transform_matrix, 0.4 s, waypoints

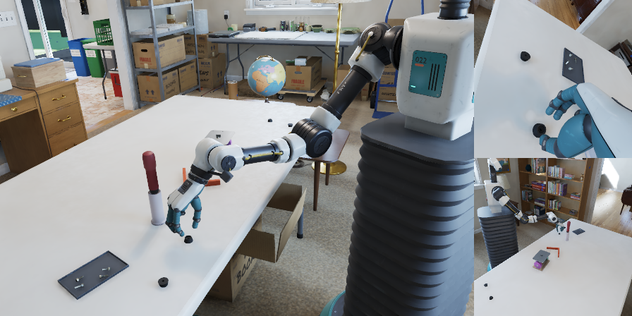R 629 -324 48, 0 0 -100, 100 0 0, 31, tips 15 23 124, 24 69 126, 6 70 125, -10 40 66, -21 39 60. Base. Camera 1028 495 682, -52 -74 -43, -80 59 -4
matrix: 0.001 1.000 0.003 0.629 1.000 -0.001 -0.003 -0.324 -0.003 0.003 -1.000 0.048; gripper: 0.031; thumb: 0.015 0.023 0.124; index: 0.024 0.069 0.126; middle: 0.006 0.070 0.125; ring: -0.010 0.040 0.066; little: -0.021 0.039 0.060
base: 0.000 0.000 0.000

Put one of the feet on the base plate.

matrix: 0.010 1.000 0.002 0.629 1.000 -0.010 -0.002 -0.324 -0.002 0.002 -1.000 0.016; thumb: 0.015 0.024 0.124; index: 0.024 0.070 0.126; little: -0.021 0.039 0.059
